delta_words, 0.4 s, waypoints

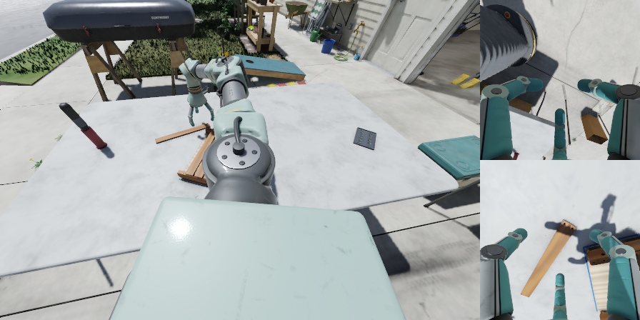R -209 518 721, -2 100 3, 45 4 -89, 108, tips 0 -65 149, 53 31 150, -52 30 149. L -445 317 -370, 0 100 0, -34 0 -94, 60, tips 0 38 139, 33 -19 140, -32 -19 139. Base. Head -85 50. Camera 1349, 0 77 64, 100 0 0

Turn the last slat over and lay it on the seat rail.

R left 3 down 34 near 7 tipnear 2 tipright 2 close 23t500512498i490493497m511493497 L right 0 tipaway 0 open 1t500500500i500500500m500500500 B500500500
